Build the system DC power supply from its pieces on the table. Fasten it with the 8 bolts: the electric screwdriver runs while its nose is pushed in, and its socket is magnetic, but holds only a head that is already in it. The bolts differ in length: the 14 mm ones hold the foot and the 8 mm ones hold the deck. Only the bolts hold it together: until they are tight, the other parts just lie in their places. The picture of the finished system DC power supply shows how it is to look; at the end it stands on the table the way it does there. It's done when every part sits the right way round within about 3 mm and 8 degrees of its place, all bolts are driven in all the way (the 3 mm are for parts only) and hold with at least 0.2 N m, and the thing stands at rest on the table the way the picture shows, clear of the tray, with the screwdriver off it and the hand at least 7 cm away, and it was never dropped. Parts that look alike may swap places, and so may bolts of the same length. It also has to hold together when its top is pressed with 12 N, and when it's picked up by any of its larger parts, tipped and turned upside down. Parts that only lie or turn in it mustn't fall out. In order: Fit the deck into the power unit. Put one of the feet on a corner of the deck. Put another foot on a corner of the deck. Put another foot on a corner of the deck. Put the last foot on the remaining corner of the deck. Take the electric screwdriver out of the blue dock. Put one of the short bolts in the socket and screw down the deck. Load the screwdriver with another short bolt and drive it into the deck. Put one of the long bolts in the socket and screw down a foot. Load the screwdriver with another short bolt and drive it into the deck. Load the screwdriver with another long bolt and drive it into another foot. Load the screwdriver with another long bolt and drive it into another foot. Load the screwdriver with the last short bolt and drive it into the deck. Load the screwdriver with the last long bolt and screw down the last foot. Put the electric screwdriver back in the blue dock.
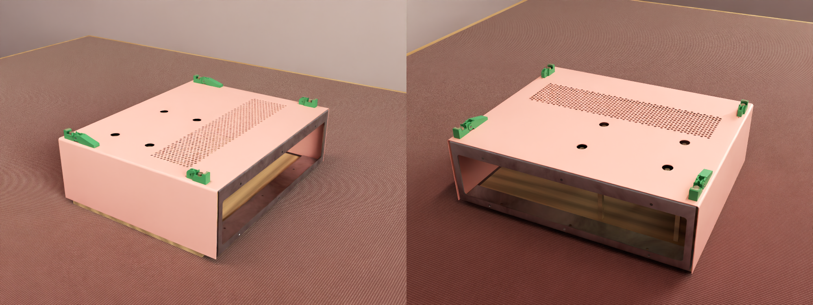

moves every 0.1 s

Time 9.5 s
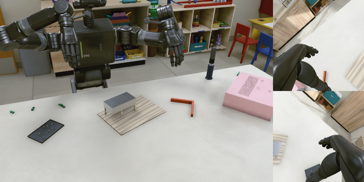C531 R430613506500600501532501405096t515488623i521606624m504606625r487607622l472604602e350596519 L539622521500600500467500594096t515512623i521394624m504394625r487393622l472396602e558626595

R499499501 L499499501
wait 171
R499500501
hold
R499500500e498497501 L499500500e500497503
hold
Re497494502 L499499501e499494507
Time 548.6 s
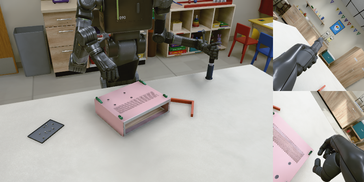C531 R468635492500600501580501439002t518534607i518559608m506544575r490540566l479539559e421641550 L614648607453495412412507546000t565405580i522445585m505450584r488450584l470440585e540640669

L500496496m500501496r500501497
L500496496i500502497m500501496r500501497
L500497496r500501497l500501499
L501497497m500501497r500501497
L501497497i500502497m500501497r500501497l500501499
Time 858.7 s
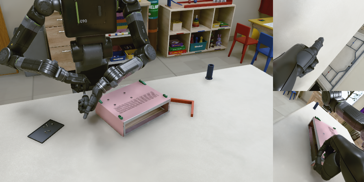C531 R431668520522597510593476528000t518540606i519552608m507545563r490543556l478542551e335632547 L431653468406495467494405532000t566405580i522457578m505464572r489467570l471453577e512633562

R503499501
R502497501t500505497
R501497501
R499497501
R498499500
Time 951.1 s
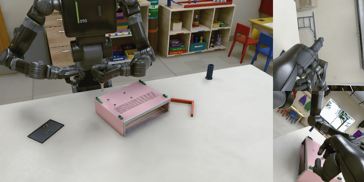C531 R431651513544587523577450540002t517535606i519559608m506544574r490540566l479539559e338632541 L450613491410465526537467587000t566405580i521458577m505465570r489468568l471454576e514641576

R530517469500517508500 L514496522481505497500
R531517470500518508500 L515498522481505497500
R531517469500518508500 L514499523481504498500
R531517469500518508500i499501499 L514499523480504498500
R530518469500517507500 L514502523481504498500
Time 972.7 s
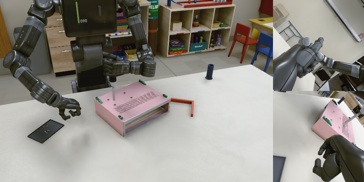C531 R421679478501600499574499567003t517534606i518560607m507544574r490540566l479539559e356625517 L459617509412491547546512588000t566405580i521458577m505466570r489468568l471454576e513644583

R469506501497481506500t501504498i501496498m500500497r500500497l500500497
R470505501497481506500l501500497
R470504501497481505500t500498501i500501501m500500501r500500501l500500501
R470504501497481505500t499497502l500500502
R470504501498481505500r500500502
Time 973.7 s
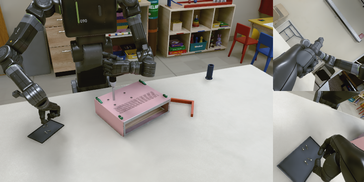C531 R393684477490599487522515596002t517534607i518560608m507544574r490540566l479539559e349618515 L459617509412491547546512588000t566405580i521458577m505466570r489468568l471454576e513644583

hold
hold
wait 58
R500500501
R500510501
R500521501499499500500
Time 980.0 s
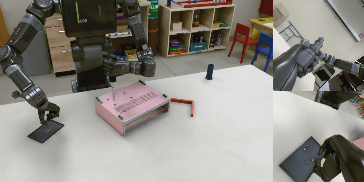C531 R393685476489599487522515596002t517534607i518560608m507544574r490540566l479539559e349618515 L459617509412491547546512588000t566405580i521458577m505466570r489468568l471454576e513644583

R500528501
R500529501499500501500
R500523501
R501515501
R501507501
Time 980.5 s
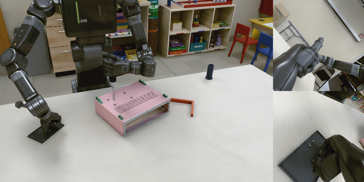C531 R393698476489598487522516596002t517534607i518560608m507544574r490540566l479539559e354622516 L459617509412491547546512588000t566405580i521458577m505466570r489468568l471454576e513644583

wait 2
Ri499501501
hold
Ri499501502
R500500500
hold
R500500500t500505500i500496501
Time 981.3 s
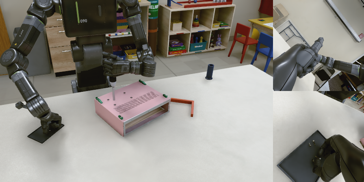C531 R393698476489598487521515596002t517534607i518559608m507544574r490540566l479539559e355623516 L459617509412491547546512588000t566405580i521458577m505466570r489468568l471454576e513644583

hold
R500499500i501495501
R500499500i501495500
Rt500501500
Rt500503500
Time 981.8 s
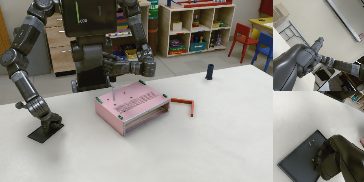C531 R393698476489598487522516596000t517539607i519552608m507544574r490540566l479539559e355623516 L459617509412491547546512588000t566405580i521458577m505466570r489468568l471454576e513644583

Rt500500499
R500500501t500502498i500497498m500500499r500500499l500501499
Rm500500497r500500497l501500497
Rt500503498i500496498
Rm500500497r500500497l501500497
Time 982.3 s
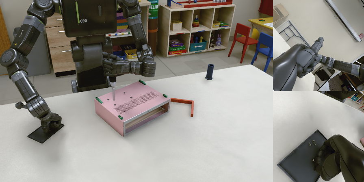C531 R393699476489598487522516596000t517539606i519552608m507544571r490540563l479539557e355623516 L459617509412491547546512588000t566405580i521458577m505466570r489468568l471454576e513644583

Rm500500497r500500497
Rm500500497l500501498
Rm500500497r500501498
Rm500500497r500501498l500501499
Rl500501499
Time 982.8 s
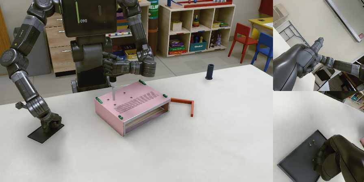C531 R393699476489598487522516596000t517539606i519551608m507544567r490541560l479540554e355623516 L459617509412491547546512588000t566405580i521458577m505466570r489468568l471454576e513644583

Rr500501499
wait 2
Re503508505
R501500501501500499500i501497498
R502499501505500498500t501502499m500500501
R504499499509500498500i500498498l500500501
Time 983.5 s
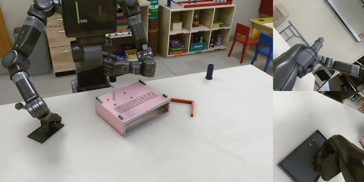C531 R393699476490599489522513597000t517538606i519551608m507544566r490541559l479541554e356624517 L459617509412491547546512588000t566405580i521458577m505466570r489468568l471454576e513644583

R506501498511501498500i500498499m500500502r499500501
R506502499510501498500t500502500l500499501
R504502500m499500502r500500502l500499501
hold
R500502502500500500500l501500501
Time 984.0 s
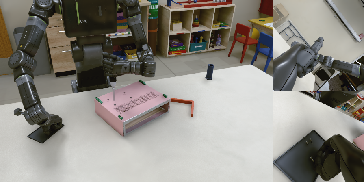C531 R395699476492600502523500597000t518539606i519551608m506544569r490541561l478540555e365623513 L460617509412491547546512588000t566405580i521458577m505466570r489468568l471454576e513644583

R500501502m500500501
R500497502500500499500
R500493502500500498500m500500501l500500501
R499489501499500496500m500500501r500499501
R500487501498500494500
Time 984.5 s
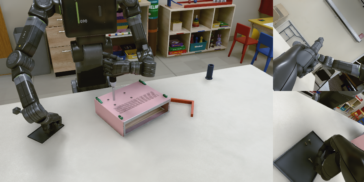C531 R395696476497600502523499597000t518539607i519552608m506543570r490541562l479540556e363623513 L459617509412491547546512588000t566405580i521458577m505466570r489468568l471454576e513644583

R499490502
hold
hold
hold
hold
Rm500500501
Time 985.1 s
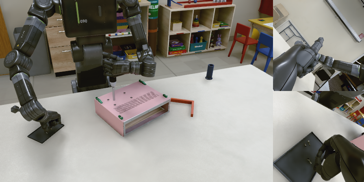C531 R395695476499600501523499597000t518539607i519552608m506543570r490540563l479540557e360623514 L459617509412491547546512588000t566405580i521458577m505466570r489468568l471454576e513644583

hold
hold
hold
hold
hold
hold
hold
hold
hold
hold
hold
hold
hold
hold
hold
Rt499501499
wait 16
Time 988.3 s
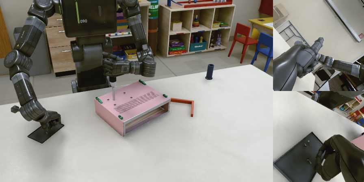C531 R395695476499600501523499597000t517539606i519552608m506543570r490540563l479540557e360623514 L459617509412491547546512588000t566405580i521458577m505466570r489468568l471454576e513644583

Rt501501500
hold
hold
hold
hold
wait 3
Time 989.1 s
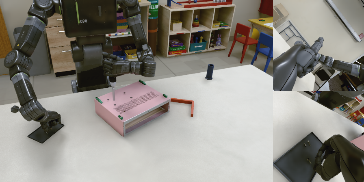C531 R395695476499600501523499597000t518539607i519551608m506543570r490540563l479540557e360623514 L459617509412491547546512588000t566405580i521458577m505466570r489468568l471454576e513644583

L497495501502500499500
Rt500501499 L490489500506501497500
L483482500511501495500
L478477499515501493500
R501494500499502499500 L475477499517500493500
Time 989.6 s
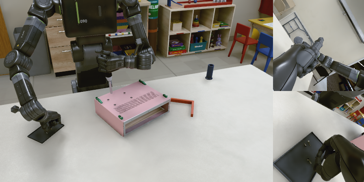C531 R395695476499600501523499597000t518538606i519551608m506543570r490540563l479540557e360623514 L452610508412489547548493588000t566405580i521458577m505466570r489468568l471454576e514643581

R502485499497506498500 L473481498518500492500
R502474499496510496500 L472489499518499492500
R503462499495514494500 L471497500519498491500
R503453503495516494500 L471510501519498491500
R503446508495516494500 L471522501518497491500
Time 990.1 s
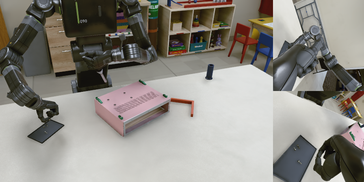C531 R396678476506600492543504590000t518538606i519551608m506543570r490540563l479540557e348621519 L437610507410486541543458580000t566405580i521458577m505466570r489468568l471454576e516640575

R502445514497514494500 L472534501517497492500
R503445518498512495500 L472542502516496492500
R503448524499511496500 L474549503515496492500e493505506
R503451528500509497500 L477552504513496493500e501501505
R503455532501507497500 L481553504512496493500
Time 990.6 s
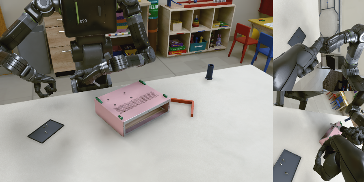C531 R397651486511598487560504580000t518538606i519551608m506543570r490540563l479540557e332616526 L423634507406487531532434568000t566405580i521458577m505466570r489468568l471454576e513642577

R505458535502506498500e477483511 L485552504510496493500
R504461538503505499500 L487545503508496495500
R503463542504504500500 L491536501506497496500
R509474541504502501500 L494522501504498497500
R521493537503501501500 L498509500
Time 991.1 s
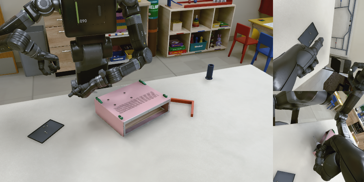C531 R400635506511599490566500575000t518538606i519551608m506543570r490540563l479540557e322608531 L417653507404489525524425561000t566405580i521458577m505466570r489468568l471454576e508644580

R531511528502501501500 L501501500501499498500
R536524519 L502499500
R534526511501500500500
R528523508
R517513504 L500498501501500499500
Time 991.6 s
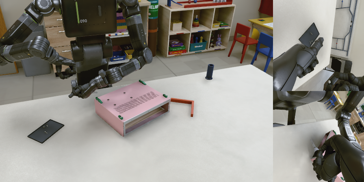C531 R415646514510599492566499575000t518538606i519551608m506543570r490540563l479540557e331618530 L418653507404490525523424561000t566405580i521458577m505466570r489468568l471454576e508644580

R508506503 L500498501
hold
R501499501
hold
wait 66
L502498500
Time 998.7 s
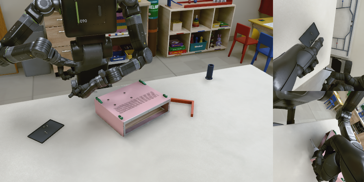C531 R416647514510599492566499575000t518538606i519551608m506543570r490540563l479540557e333620530 L418653507404490525523424560000t566405580i521458577m505466570r489468568l471454576e509644580

L508493494501498500500
R501500501 L517486486502495501500
R500504502501503499500 L527479478504492502500e514493494
R500510504502507498500 L534474473505491503500
R500517507504512496500 L539471471505490503500
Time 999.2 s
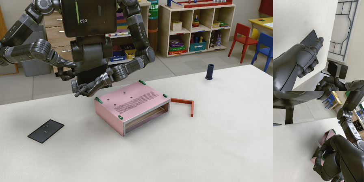C531 R416649515511599493569497572000t518538606i519551608m506543570r490540563l479540557e331620532 L427646499402486515520422559000t566405580i521458577m505466570r489468568l471454576e513642578

R501523510505515495500 L539470470505489503500
R501529512505516495500 L538469469505488503500
R501532514505516495500 L535468468505488503500
R501534514505517494500 L524470466506486504500
R501535515505517494500 L510473464507484505500
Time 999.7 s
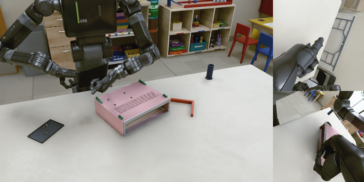C531 R417664521519598499586484549000t518538606i519551608m506543570r490540563l479540557e324622547 L445630481402479492513418555000t566405580i521458577m505466570r489468568l471454576e519637573

R500536514505517495500 L489479466508483505500e487496482
R500535514505517495500 L474484469507483505500e487493479
R501534514505516494500 L468489477506486504500
R502531513505516494500e503510535 L472492484505490503500e483497486
R505524504505516495500 L483496492503494502500
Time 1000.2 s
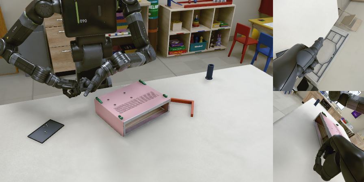C531 R417683528529596501594472520000t518538606i519551608m506543570r490540563l479540557e322626564 L435623466410474466507413549000t566405580i521458577m505466570r489468568l471454576e512635564

R509516493505515496500
R514503477503510497500
R517493466
R515488466
R511489473 L500499500
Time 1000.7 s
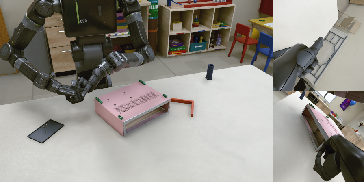C531 R423684517533594502594467505000t518538606i519551608m506543570r490540563l479540557e329632562 L433623465411473464507413549000t566405580i521458577m505466570r489468568l471454576e510635564

R506493486
L500498501501500500500
hold
hold
hold
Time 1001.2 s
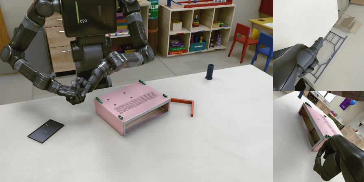C531 R425683514533594501594467505000t518538606i519551608m506543570r490540563l479540557e331633559 L433623465411473464507413548000t566405580i521458577m505466570r489468568l471454576e510635564

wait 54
R500499501t500502499
R497490501500499500500t500504498i501496497m500500499r500501499l500500499
R493479502499496499500t500505498m500500497r500500497l500500498
R488466503499493498500
R485458504499491498500m500500497r500500497l501501498
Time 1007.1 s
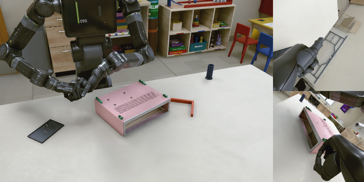C531 R422675514534594502593466510000t518539606i519551608m506543568r490541560l478540555e327630558 L433623465411473464507413548000t566405580i521458577m505466570r489468568l471454576e510635564

R483452503498491498500i501495496m500500497r500501497l501501498
R482450503498490498500m500500497l500501498
R481449502499490498500m500500497r499501498l500500498
R482451502499490498500m500501498r499501498l500501498
R494462501498489498500
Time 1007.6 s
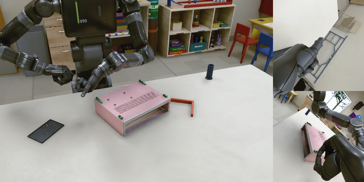C531 R412651515537593505589463527000t517539606i519551608m507544564r490542557l479541552e317616553 L433623465411473464507413548000t566405580i521458577m505466570r489468568l471454576e510635564

R510477501498488498500m500501499r500501499l500501499
R521491499499489498500m500501499r500501499
R524501498500492499500
R523506499499495499500
R521506500499496499500
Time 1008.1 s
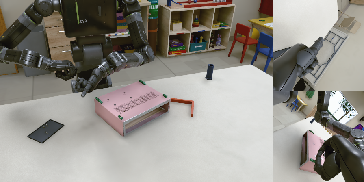C531 R421646514538592509582462542000t517539606i519551608m507545563r490543556l478542551e325621543 L433623464411473464507413548000t566405580i521458577m505466570r489468568l471454576e510635564

R514503501499497499500
hold
hold
R500499501
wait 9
Rt500504499
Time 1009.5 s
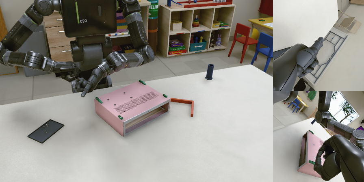C531 R424647514539592510581461544000t517539606i519551608m507545562r490543556l478542551e328624542 L433623465411473464507413548000t566405580i521458577m505466570r489468568l471454576e510635564

hold
hold
hold
Ri501494496
hold
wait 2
